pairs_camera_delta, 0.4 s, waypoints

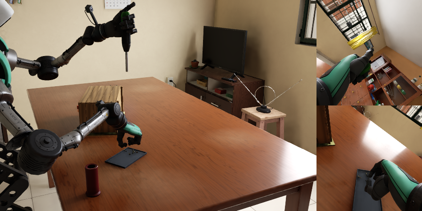R -121 165 1293, -12 90 43, 79 -18 59, 0, tips 17 36 106, 18 58 108, 7 44 74, -10 41 66, -21 39 60. L -103 -325 1200, 48 3 -88, -84 29 -45, 0, tips 67 -94 79, 21 -37 82, 6 -28 71, -11 -29 70, -29 -44 76. Base. Camera 582, 0 -95 -30

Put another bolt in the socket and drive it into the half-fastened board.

R: position x=-1 y=+7 z=+10 rotation rx=-0.2 ry=-1.4 rz=-0.5 thumb thumb_x=+0 thumb_y=+0 thumb_z=+0 index index_x=+0 index_y=+0 index_z=+0 middle middle_x=+0 middle_y=+0 middle_z=+0 ring ring_x=+0 ring_y=+0 ring_z=+0 little little_x=+0 little_y=+0 little_z=+0 | L: position x=-1 y=-1 z=+0 rotation rx=+0.7 ry=-0.7 rz=+0.0 thumb thumb_x=-4 thumb_y=-2 thumb_z=+1 index index_x=+0 index_y=+0 index_z=-2 middle middle_x=+0 middle_y=-3 middle_z=-4 ring ring_x=+0 ring_y=-1 ring_z=-4 little little_x=+0 little_y=+0 little_z=-1 | base forward=+0 left=+0 turn_left=+0.0
